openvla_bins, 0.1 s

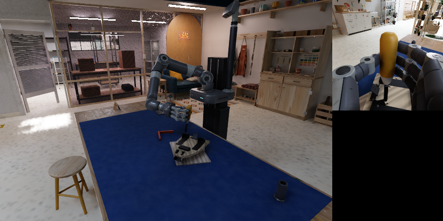R 143 19 1219, 91 23 -35, -41 33 -85, 28, tips 0 -26 175, 30 25 177, 0 25 178, -30 26 178. Base. Camera 690, -2 -94 -33

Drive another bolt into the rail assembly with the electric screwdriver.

113 127 137 131 137 137 23 128 128 128 128 128 128 128 128 128 128 128 128 128 128 128
